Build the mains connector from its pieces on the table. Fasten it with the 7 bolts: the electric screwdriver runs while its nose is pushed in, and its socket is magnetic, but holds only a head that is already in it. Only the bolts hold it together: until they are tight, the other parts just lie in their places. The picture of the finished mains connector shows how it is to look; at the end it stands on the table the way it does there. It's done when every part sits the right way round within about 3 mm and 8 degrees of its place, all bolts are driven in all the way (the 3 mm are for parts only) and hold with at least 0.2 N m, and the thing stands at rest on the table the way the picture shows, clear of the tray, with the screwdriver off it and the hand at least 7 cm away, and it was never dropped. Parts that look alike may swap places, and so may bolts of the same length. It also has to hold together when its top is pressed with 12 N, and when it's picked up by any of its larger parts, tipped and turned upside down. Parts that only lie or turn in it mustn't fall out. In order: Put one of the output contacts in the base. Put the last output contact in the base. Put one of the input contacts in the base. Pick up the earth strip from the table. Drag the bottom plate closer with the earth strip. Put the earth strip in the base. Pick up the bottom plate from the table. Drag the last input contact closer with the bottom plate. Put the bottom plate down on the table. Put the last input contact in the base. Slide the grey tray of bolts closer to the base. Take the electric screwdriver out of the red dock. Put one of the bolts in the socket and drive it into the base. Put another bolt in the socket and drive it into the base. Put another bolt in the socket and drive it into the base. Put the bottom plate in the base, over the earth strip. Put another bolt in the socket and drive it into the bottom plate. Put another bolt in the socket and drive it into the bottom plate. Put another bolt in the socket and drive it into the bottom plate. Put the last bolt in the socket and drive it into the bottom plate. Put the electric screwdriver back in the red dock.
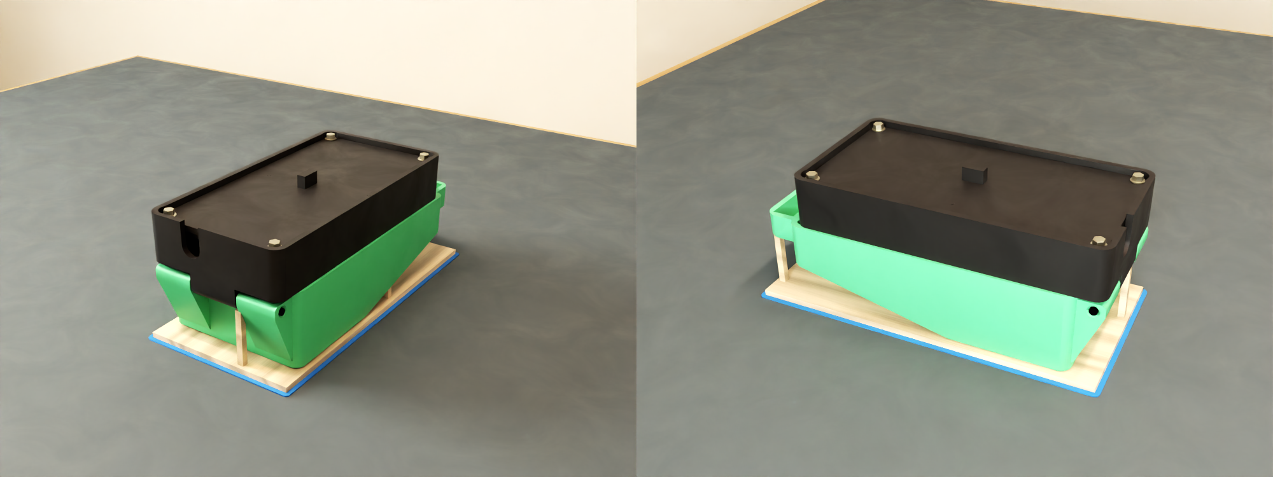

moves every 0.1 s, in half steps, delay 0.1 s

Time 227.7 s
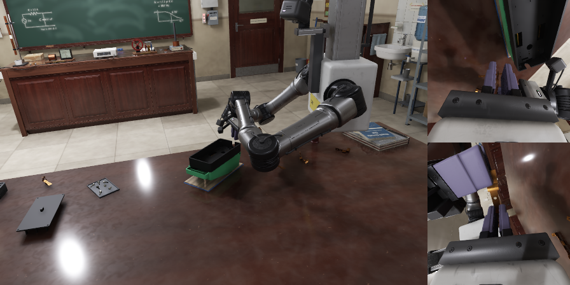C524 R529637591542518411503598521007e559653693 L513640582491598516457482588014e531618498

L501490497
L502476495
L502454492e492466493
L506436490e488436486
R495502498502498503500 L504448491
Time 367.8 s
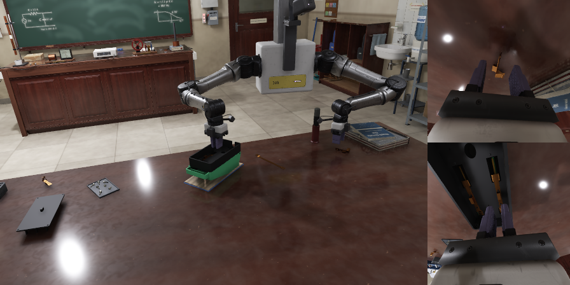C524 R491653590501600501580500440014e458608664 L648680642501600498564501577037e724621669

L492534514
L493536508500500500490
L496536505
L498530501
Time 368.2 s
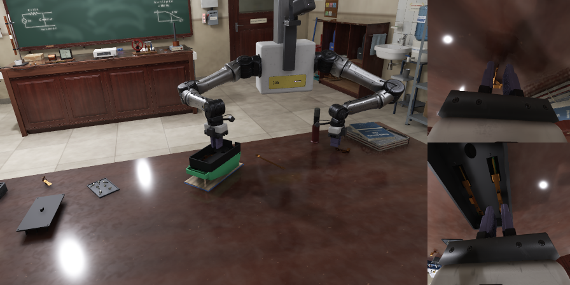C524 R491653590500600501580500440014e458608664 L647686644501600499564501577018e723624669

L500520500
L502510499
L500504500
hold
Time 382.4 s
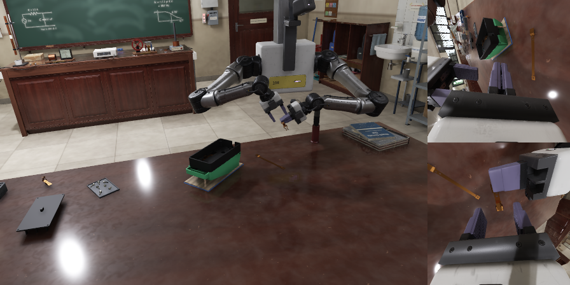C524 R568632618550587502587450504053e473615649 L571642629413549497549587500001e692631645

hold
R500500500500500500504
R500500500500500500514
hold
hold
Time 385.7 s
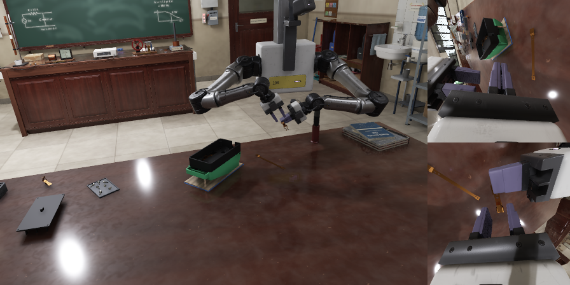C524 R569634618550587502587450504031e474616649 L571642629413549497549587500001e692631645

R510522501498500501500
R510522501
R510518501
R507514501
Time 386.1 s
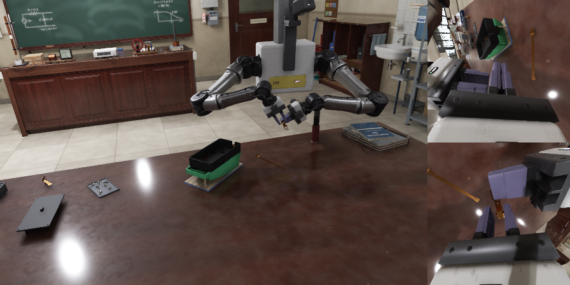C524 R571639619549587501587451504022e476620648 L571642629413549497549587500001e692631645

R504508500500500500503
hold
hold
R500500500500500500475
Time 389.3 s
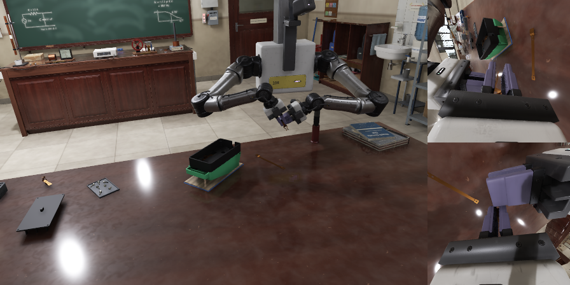C524 R572641619549587501587451504007e476620648 L572642630413549497549587500015e692631645

L548474500
R497500499501502502500 L557468500
R484502500502504503500 L540478498
R461504499501508506500 L516492500
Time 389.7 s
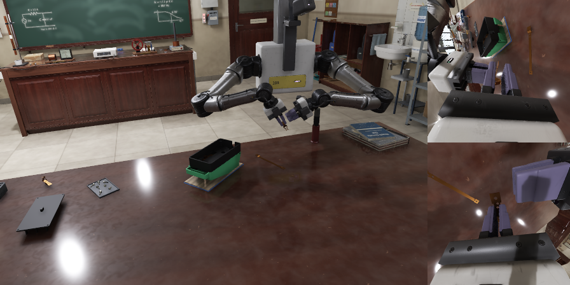C524 R572641619549587501587451503007e475620649 L582636630413549496549587500015e702626648

R428508502504516511500 L503498501
R404510501507522517500 L504496503
R395512501506524519500 L508494502
R390512500506526519500 L512494500
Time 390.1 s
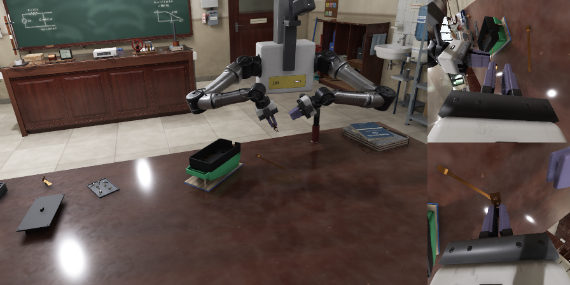C524 R558642619542591499590458492007e468617655 L583635630413549497549587500015e703625649

R387512499507526521500 L511494499
R384512498507526521500 L509496500
R385512500507528521500 L509496500
R386514502506528519500 L510494501
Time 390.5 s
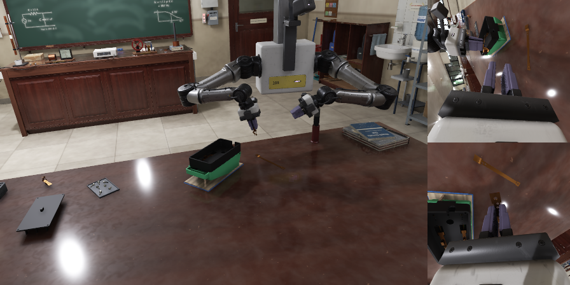C524 R531645618526597496592474471007e454609671 L586634630413549497549587500015e705624650

R388512501506526519500 L510494501
R388512501507526521500 L512494500
R391514502507526521500 L511494499
R394522502506524519500 L509494500
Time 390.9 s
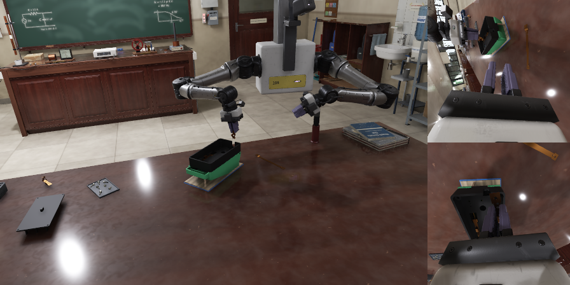C524 R507648619511599498587489452007e448603682 L588633630413549497549587500015e707623651

R414534502504520516500 L510496501
R439546502504514511500 L510496501
R470556500501508506500e498500505 L512494500
R490556499 L509494500
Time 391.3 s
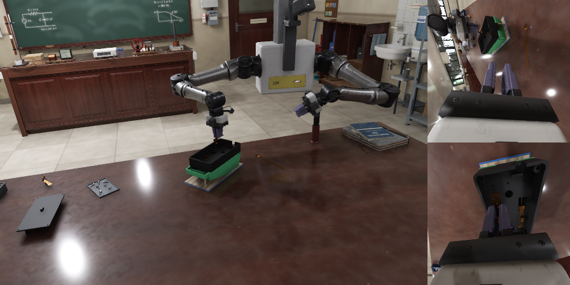C524 R492654619501600500581499441007e446602687 L590632630413549497549587500015e708622652

R497544499 L506496499
R499530503
hold
L500500500
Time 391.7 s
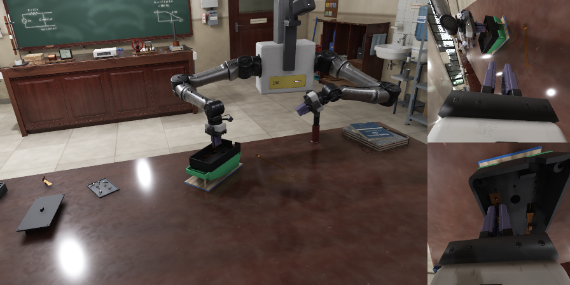C524 R490664619500600500580500440007e446603687 L591631630413549497549587500015e709621652

hold
hold
R500500500
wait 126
R500504500
R500510500
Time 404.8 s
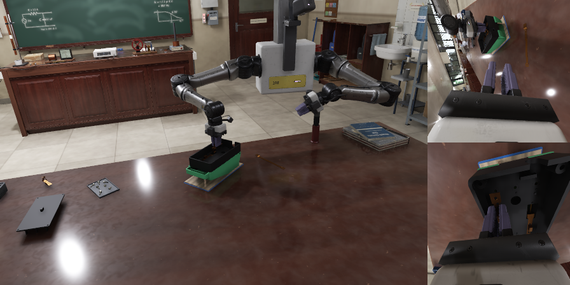C524 R490664619500600500580500440007e446603687 L591631630413549497549587500015e709621652

R500518500
R500524500
R500524500
R500516500
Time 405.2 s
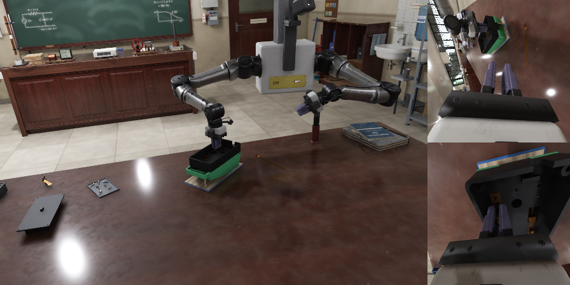C524 R490668619501600500580500440007e447604686 L591631630413549497549587500015e709621652

R500510500
R500506500
R498504501500496500500
R497504502500494500500
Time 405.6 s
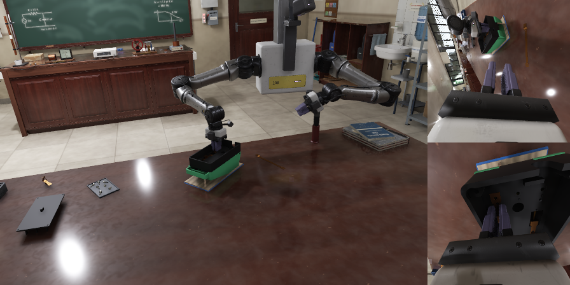C524 R490670619500600500580500440007e447605686 L591631630413549497549587500015e709621652

hold
R496502497501500502500
R498502497501504502500
R500502496498506501500 L500500500
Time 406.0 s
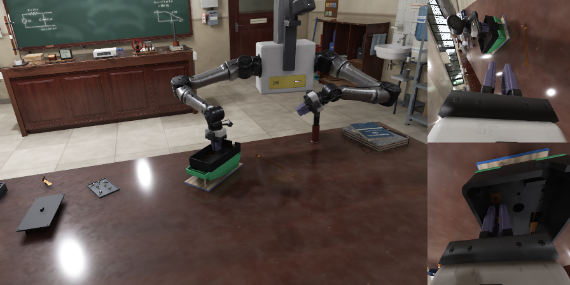C524 R490670619501600501581500442007e447605686 L591631630413549497549587500015e709621652

R501502497498506501500
R504500500
R504500503
R504500503500498500500
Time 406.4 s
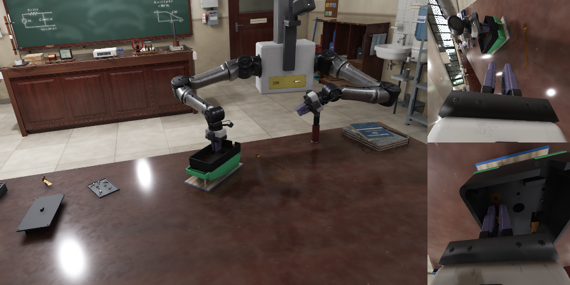C524 R490671619500600500579500439007e447605686 L591631630413549497549587500015e710621652

R502500503500496500500
R501500502500494500500
R498500501
R498500501502500499500
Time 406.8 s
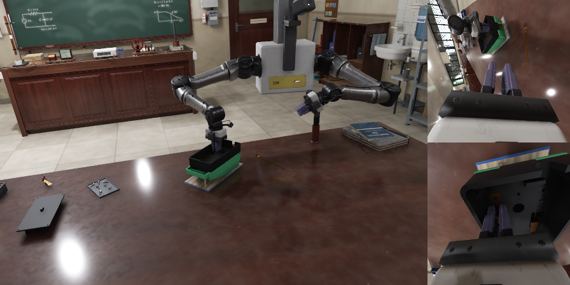C524 R490671619499600500581500441007e447605686 L591631630413549497549587500015e710621652

R500500500
R500502500500502500500
R500504500
R500506500
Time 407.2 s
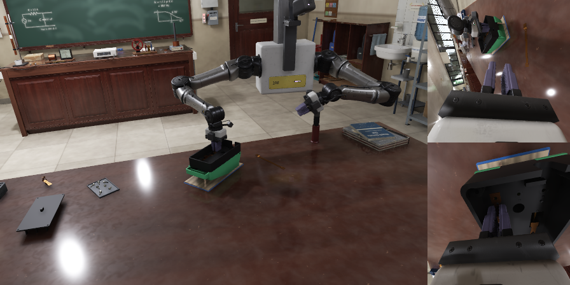C524 R490671619500600500581500441007e447605686 L591631630413549497549587500015e710621652

R500506500
hold
R500504500
R500502500
R500500500
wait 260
R500500500500500500514
R500500500500500500507
hold
hold
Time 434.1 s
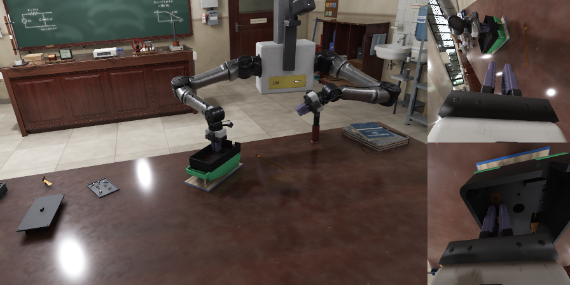C524 R490671619500600500580500441007e447605686 L591631630413549497549587500015e710621652

hold
hold
hold
R500494500
R500488500
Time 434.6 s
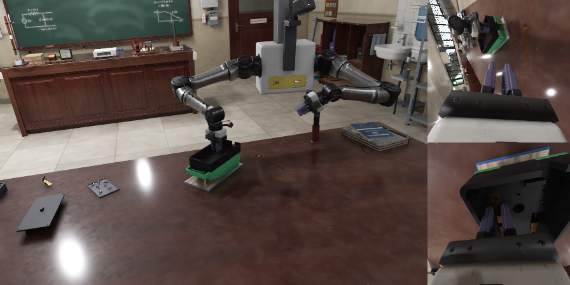C524 R490671619500600500580500441014e447605686 L591631630413549497549587500015e710621652

R500470500
R502454499
R501438497
R499432498
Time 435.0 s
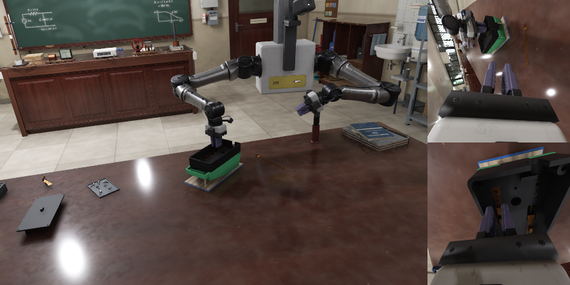C524 R490664619500600500580500441014e446604687 L591631630413549497549587500015e710621652

R498442501
R501460502
R500478500
hold
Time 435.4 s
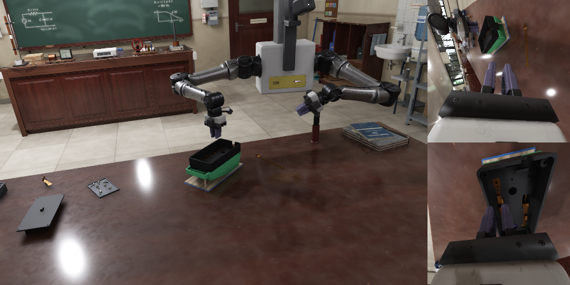C524 R490653619500600500581500441014e446600687 L591631630413549497549587500015e710621652

hold
hold
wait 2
B501500493
B502500478
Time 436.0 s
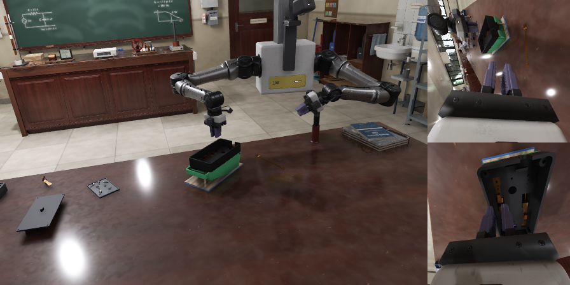C524 R490652619500600500580500441014e446600687 L591631630413549497549587500015e710621652

B503500463
B503501459
B502501468
B501500485
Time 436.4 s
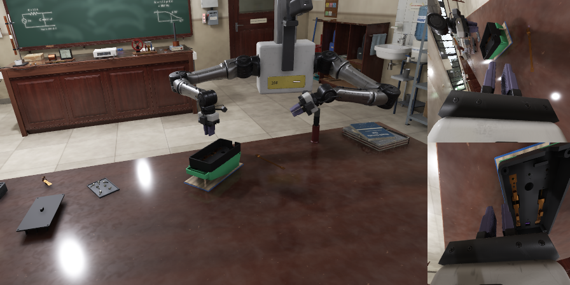C524 R480652629500600500574500433014e442600703 L581631630413549506549587495015e701621639

hold
hold
hold
hold
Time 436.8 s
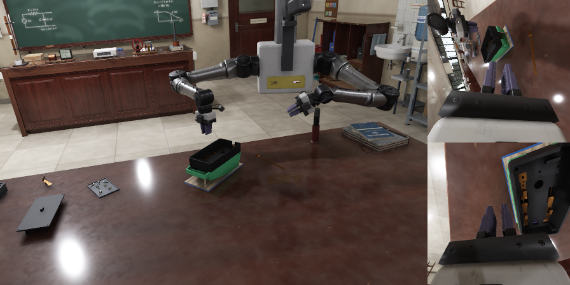C524 R479652630500600500573500432014e442600703 L580631630413549507549587495015e700621638

hold
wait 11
L500500500500500500505
L494506501502498495500
L485514502503494489506
